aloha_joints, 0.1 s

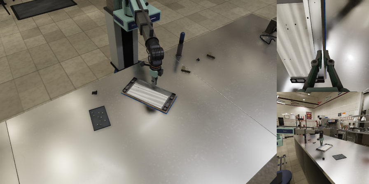R joints 23 87 129 129 0 -86 132, 715 -275 802, 1 -1 -100, -43 90 -1, 5. Torso joints 580. Base. Camera 1354 -819 1647, -56 37 -74, 56 83 -1
[0.393, 1.514, 0.129, 0.129, 0.005, -1.501, 2.309, 0.05, 0.580, 0.000, 0.000, 0.000]

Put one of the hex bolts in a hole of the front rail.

[0.393, 1.532, 0.129, 0.129, 0.005, -1.521, 2.308, 0.08, 0.580, 0.000, 0.000, 0.000]
